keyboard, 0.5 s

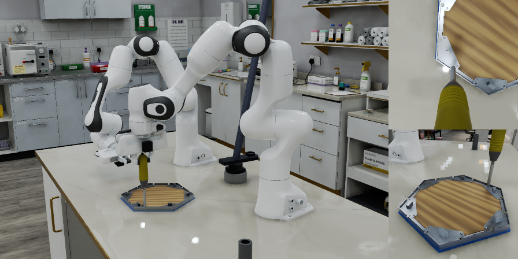R -306 601 1951, 62 26 -74, -77 0 -64, 2. L -201 506 1647, -1 100 1, 83 0 55, 34. Camera 707, 0 23 97, 100 2 0

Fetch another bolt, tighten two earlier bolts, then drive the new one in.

R> x1 L> x6
